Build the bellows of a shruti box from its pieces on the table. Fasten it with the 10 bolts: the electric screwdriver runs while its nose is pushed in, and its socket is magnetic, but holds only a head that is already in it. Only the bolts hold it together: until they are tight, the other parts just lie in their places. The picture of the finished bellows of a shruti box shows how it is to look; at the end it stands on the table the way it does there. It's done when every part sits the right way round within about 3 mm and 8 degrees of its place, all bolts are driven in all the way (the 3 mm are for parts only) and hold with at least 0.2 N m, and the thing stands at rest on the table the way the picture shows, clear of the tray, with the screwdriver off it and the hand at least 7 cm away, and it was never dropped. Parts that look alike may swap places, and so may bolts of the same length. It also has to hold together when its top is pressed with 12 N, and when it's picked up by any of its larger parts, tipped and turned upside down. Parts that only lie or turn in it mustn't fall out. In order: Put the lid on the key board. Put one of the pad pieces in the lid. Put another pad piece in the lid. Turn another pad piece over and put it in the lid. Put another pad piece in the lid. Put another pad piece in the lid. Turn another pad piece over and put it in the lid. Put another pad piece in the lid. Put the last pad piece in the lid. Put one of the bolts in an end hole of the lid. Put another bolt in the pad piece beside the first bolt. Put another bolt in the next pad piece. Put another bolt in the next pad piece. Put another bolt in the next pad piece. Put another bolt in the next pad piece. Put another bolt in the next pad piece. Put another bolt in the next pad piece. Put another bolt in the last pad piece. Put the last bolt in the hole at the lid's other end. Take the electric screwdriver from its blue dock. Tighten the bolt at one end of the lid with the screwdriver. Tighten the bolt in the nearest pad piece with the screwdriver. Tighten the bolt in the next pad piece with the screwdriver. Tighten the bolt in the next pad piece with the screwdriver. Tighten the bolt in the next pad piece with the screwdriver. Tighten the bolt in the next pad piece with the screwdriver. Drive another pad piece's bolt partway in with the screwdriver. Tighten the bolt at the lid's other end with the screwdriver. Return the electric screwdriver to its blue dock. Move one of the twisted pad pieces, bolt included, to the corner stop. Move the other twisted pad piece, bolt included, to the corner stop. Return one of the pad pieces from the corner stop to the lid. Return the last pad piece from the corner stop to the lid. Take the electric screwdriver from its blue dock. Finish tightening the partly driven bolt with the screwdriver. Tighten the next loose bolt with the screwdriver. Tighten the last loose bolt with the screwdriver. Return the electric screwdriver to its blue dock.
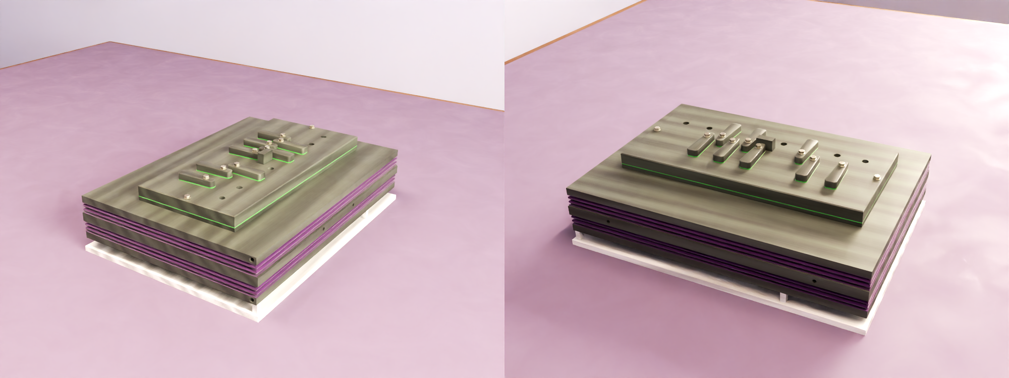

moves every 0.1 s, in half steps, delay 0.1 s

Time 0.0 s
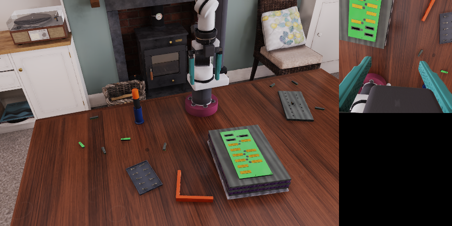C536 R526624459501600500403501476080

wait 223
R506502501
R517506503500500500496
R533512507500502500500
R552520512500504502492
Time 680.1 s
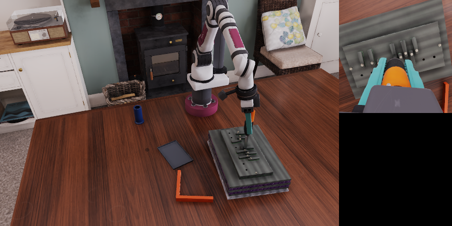C536 R566668444517598496478500403030

R500510500
R500512500
hold
R498512500
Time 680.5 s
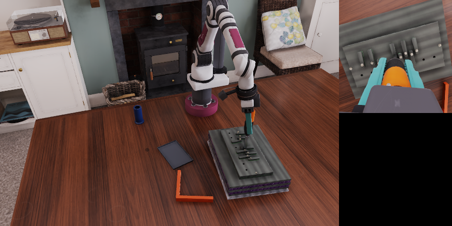C536 R566668444517598496478500403030

R498510500
R498506500
R500500500
R500498500
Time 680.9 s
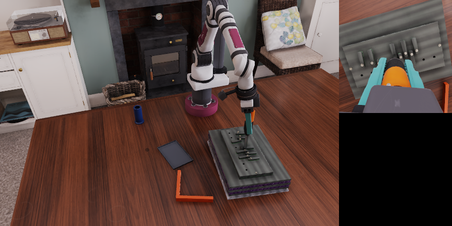C536 R566668444517598496478500402030

hold
R500502500
hold
hold
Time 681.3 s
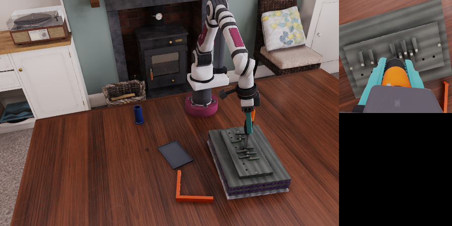C536 R566668444517598496478500403030

hold
hold
hold
hold
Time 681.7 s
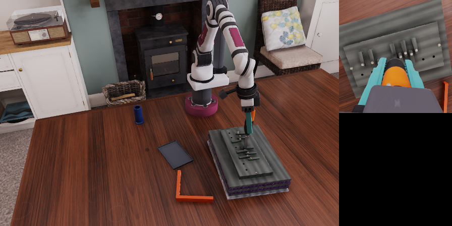C536 R566668444517598496478500403030

hold
hold
hold
hold
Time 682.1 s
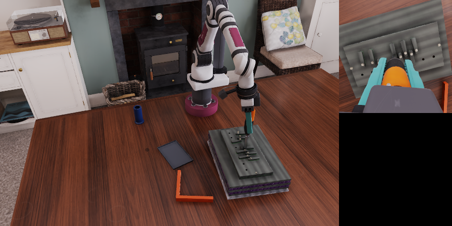C536 R566668444517598496478500403030

hold
hold
hold
hold
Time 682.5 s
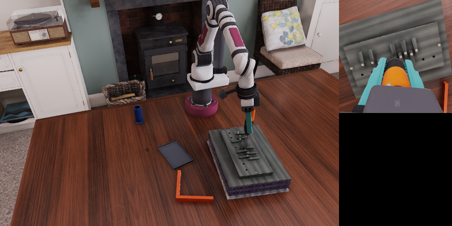C536 R566668444517598496478500403030

hold
hold
hold
hold
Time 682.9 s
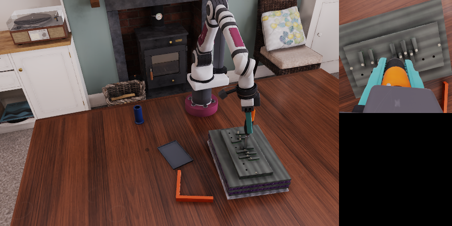C536 R566668444517598496478500403030

hold
hold
hold
hold
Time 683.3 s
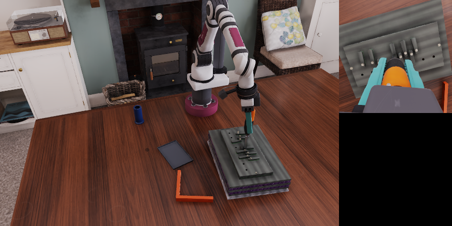C536 R566668444517598496478500403030

R500500500
R500490500
R501480504
R498476512
